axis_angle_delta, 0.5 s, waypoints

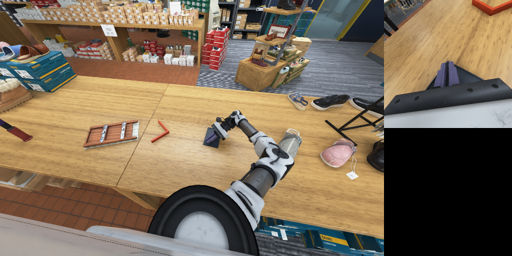R 713 -15 28, -47 68 -56, 82 57 2, 6. Base. Head 9 50. Camera 246 12 692, 64 10 -77, 16 -99 0

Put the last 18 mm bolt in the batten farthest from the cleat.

position: -0.5 6.9 5.3; rotation: 0.32 -0.76 0.56 22.5; gripper: 0.0
base: 0.0 0.0 0.0
head: -0.9 -0.3
